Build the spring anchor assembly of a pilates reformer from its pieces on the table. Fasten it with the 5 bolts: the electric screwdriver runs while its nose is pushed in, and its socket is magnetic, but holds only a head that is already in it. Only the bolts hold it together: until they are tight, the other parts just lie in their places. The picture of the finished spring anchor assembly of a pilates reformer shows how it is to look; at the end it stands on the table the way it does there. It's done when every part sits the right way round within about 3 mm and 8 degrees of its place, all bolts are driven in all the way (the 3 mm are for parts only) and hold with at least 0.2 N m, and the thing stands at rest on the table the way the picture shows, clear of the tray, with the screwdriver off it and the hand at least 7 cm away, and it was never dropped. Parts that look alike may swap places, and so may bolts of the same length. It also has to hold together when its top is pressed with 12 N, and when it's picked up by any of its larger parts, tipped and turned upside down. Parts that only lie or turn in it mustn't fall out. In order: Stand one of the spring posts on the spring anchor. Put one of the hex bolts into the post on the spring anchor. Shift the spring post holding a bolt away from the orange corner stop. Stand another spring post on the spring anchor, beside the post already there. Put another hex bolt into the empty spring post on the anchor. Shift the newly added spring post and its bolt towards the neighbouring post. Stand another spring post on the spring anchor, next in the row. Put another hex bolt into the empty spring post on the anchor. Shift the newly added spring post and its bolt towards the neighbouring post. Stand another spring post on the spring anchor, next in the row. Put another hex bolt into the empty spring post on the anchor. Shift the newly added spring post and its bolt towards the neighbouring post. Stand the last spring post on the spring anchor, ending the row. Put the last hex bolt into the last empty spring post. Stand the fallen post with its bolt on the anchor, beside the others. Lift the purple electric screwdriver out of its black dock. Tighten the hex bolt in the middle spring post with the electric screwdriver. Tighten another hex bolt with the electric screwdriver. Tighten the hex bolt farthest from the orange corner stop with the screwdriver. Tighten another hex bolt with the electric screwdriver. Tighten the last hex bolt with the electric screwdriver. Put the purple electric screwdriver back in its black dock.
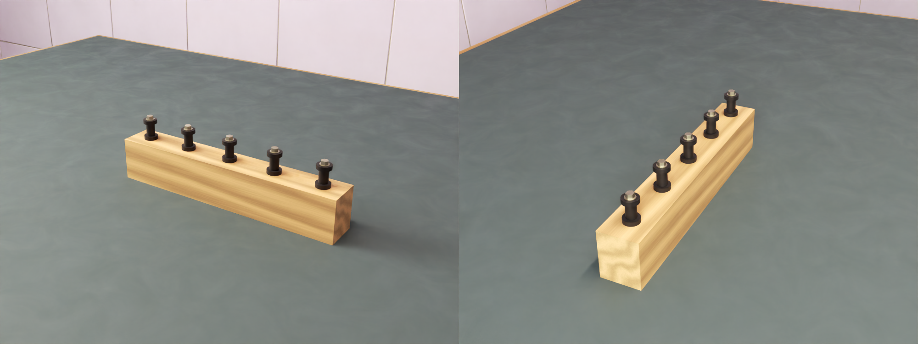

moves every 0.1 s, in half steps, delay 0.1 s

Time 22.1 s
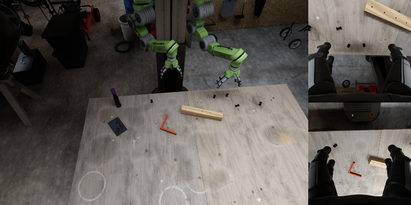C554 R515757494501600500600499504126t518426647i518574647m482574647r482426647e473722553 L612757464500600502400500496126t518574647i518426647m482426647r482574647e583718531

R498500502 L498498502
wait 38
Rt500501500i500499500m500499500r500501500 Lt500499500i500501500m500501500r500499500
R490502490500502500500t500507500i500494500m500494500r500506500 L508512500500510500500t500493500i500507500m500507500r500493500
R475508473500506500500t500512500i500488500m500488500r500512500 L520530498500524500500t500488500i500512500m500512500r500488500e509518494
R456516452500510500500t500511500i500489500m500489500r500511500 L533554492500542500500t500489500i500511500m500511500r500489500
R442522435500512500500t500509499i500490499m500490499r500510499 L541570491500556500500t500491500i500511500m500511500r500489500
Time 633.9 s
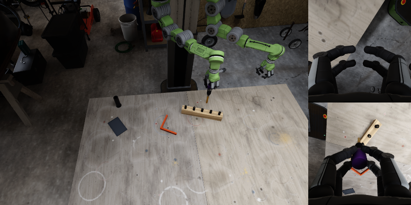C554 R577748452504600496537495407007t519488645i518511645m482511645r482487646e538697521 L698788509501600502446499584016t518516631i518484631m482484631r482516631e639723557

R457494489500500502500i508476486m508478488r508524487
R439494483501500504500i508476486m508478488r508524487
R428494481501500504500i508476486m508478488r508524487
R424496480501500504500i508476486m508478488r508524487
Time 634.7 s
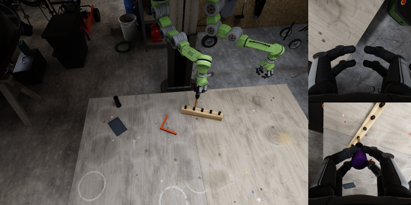C554 R556750445500600497537497407007t519488645i518511645m482511645r482487646e529698518 L698787509501600502446499584016t518516631i518484631m482484631r482516631e639723556

Ri508476487m508478488r508524488
Rt498514493i508476486m508478488r508524487
Ri508476486m508478488r508524487
Ri508476486m508478488r508524487
Ri508476487m508478489r508524488
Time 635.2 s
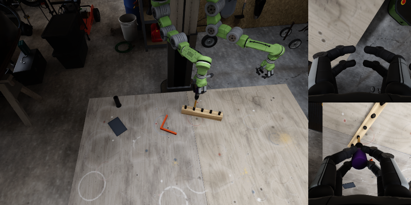C554 R556750445500600497537497407006t519488645i518511645m482511645r482487646e528699518 L698788509501600502446499584016t518516631i518484631m482484631r482516631e639723557

Ri508476487m508478489r508524488
Ri508476486m508478488r508524487
Ri508476487m508478488r508524488
Ri508476487m508478488r508524488
Ri508476487m508478488r508524488
Ri508476487m508478488r508524488
Ri508476487m508478488r508524488
Ri508476487m508478488r508524488
Ri508476487m508478488r508524488
Ri508476487m508478488r508524488
Ri508476487m508478488r508524488
Ri508476487m508478488r508524488
Ri508476487m508478488r508524488
Ri508476487m508478488r508524488
Ri508476487m508478488r508524488
Ri508476487m508478488r508524488
Ri508476487m508478488r508524488
Ri508476487m508478488r508524488
Ri508476487m508478488r508524488
Ri508476487m508478488r508524488
Ri508476487m508478488r508524488
Ri508476487m508478488r508524488
Ri508476487m508478488r508524488
Ri508476487m508478488r508524488
Ri508476487m508478488r508524488
Ri508476487m508478488r508524488
Ri508476487m508478488r508524488
Ri508476487m508478488r508524488
Ri508476487m508478488r508524488
Ri508476487m508478488r508524488
Ri508476487m508478488r508524488
Ri508476487m508478488r508524488
Ri508476487m508478488r508524488
Ri508476487m508478488r508524488
R497500505i508476487m508478488r508524488
R497504505i508476487m508478488r508524488
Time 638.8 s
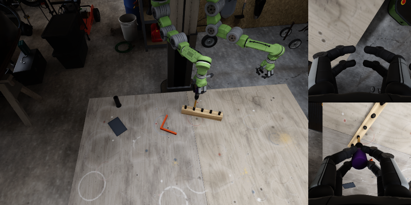C554 R556750445500600497537497407006t519488645i518511645m482511645r482487646e528699518 L698788509501600502446499584016t518516631i518484631m482484631r482516631e639723556

R497508507i508476487m508478488r508524488
Ri508476487m508478488r508524488
Ri508476487m508478488r508524488
Ri508476487m508478488r508524488
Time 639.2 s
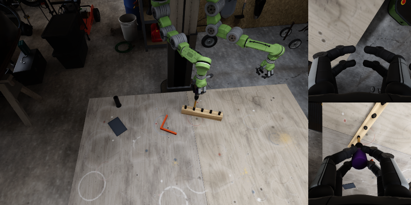C554 R556752445500600497537497407006t519488645i518511645m482511645r482487646e528700518 L698788509501600502446499584016t518516631i518484631m482484631r482516631e639723556

Ri508476487m508478488r508524488
Ri508476487m508478488r508524488
Ri508476487m508478488r508524488
Ri508476487m508478488r508524488
Ri508476487m508478488r508524488
Ri508476487m508478488r508524488
Ri508476487m508478488r508524488
Ri508476487m508478488r508524488
Ri508476487m508478488r508524488
Ri508476487m508478488r508524488
Ri508476487m508478488r508524488
Ri508476487m508478488r508524488
Ri508476487m508478488r508524488
Ri508476487m508478488r508524488
Ri508476487m508478488r508524488
Ri508476487m508478488r508524488
Ri508476487m508478488r508524488
Ri508476487m508478488r508524488
Ri508476487m508478488r508524488
Ri508476487m508478488r508524488
Ri508476487m508478488r508524488
Ri508476487m508478488r508524488
Ri508476487m508478488r508524488
Ri508476487m508478488r508524488
Ri508476487m508478488r508524488
Ri508476487m508478488r508524488
Ri508476487m508478488r508524488
Ri508476487m508478488r508524488
Ri508476487m508478488r508524488
Ri508476487m508478488r508524488
Ri508476487m508478488r508524488
Ri508476487m508478488r508524488
Ri508476487m508478488r508524488
Ri508476487m508478488r508524488
Ri508476487m508478488r508524488
Ri508476487m508478488r508524488
Ri508476487m508478488r508524488
R497498503i508476487m508478488r508524488
R497500503i508476487m508478488r508524488
R497502503i508476487m508478488r508524488
R497506505i508476487m508478488r508524488
R497510505i508476487m508478488r508524488
R497514503i508476487m508478488r508524488
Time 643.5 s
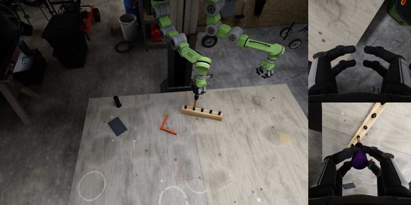C554 R555752445500600497537497407006t519488645i518511645m482511645r482487646e528701518 L698788509501600502446499584016t518516631i518484631m482484631r482516631e639723556

R497514503i508476487m508478488r508524488
R498512502i508476486m508478488r508524488
Ri508476486m508478488r508524488
R499510504i508476486m508478488r508524488
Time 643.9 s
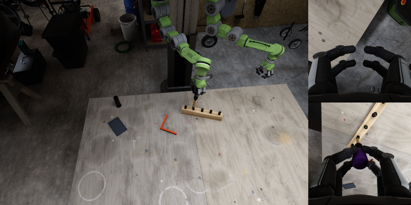C554 R555754445499600497537497407006t519488645i518511645m482511645r482487645e528701518 L698788509501600502446499584016t518516631i518484631m482484631r482516631e639723556

Ri508476487m508478488r508524489
Ri508476487m508478488r508524489
Ri508476487m508478488r508524489
Ri508476487m508478488r508524489
Ri508476487m508478488r508524489
Ri508476487m508478488r508524489
R498508502i508476487m508478488r508524489
R498504502i508476487m508478488r508524489
R499500504i508476487m508478488r508524489
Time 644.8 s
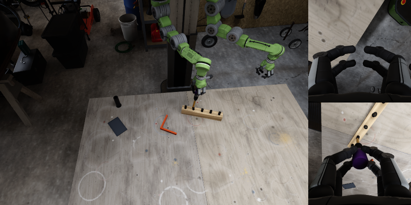C554 R555754445499600497537498407006t519488645i518511645m482511645r482487645e528701518 L698788509501600502446499584016t518516631i518484631m482484631r482516631e639723556

R499504504i508476487m508478488r508524489
R499510504i508476487m508478488r508524489
R499512504i508476486m508478488r508524488
Ri508476487m508478488r508524489
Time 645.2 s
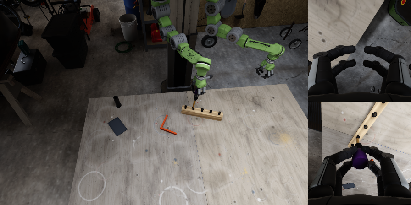C554 R555754445499600497537498407006t519488645i518511645m482511645r482487645e528701518 L698788509501600502446499584016t518516631i518484631m482484631r482516631e639723556

Ri508476487m508478488r508524489
R498510502i508476487m508478488r508524489
Ri508476486m508478488r508524489
Rt498513494i508476486m508478488r508524489
Ri508475486m508478488r508523489
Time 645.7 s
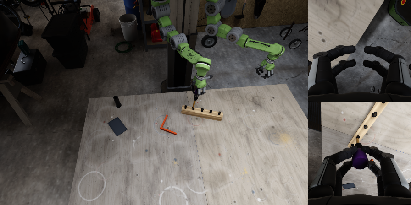C554 R555754445499600497537498407006t519488645i518511645m482511645r482487645e528701518 L698788509501600502446499584016t518516631i518484631m482484631r482516631e639723556

Ri508475486m508478488r508523489
Ri508476486m508478488r508523489
R499508504i508476486m508478488r509523489
R499504504i508475486m508478488r509523489
R499500504i508475486m508478488r509523489
R499504504i508475486m508478488r509523489
R499510504i507475486m508478488r509523489
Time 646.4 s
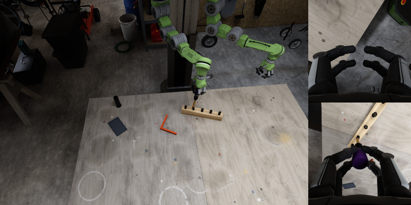C554 R555753445499600497537498407006t519488645i518511645m482511645r482487645e528701518 L698788509501600502446499584016t518516631i518484631m482484631r482516631e639723556

R499512504i507475486m508478488r509523489
Ri507475486m508478488r509523489
Ri507475486m508478488r509523489
Ri507475486m508478488r509523489
Ri507475486m508478488r509523489
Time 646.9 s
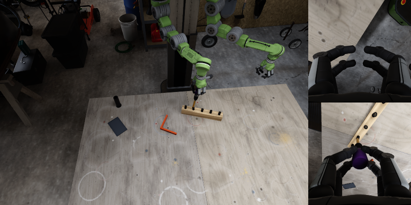C554 R555754445499600497537497407006t519488645i518511645m482511645r482487645e528701518 L698788509501600502446499584016t518516631i518484631m482484631r482516631e639723556

Ri507475486m508478488r509523489
Ri507475486m508478488r509523489
Ri507475486m508478488r509523489
Ri507475486m508478488r509523489
Ri507475486m508478488r509523489
R497510505i507475486m508478488r509523489
Ri507475486m508478488r509523489
R495512507i507475486m508478488r509523489
R495514507i507475486m508478488r509523489
R497516505i507475486m508478488r509523489
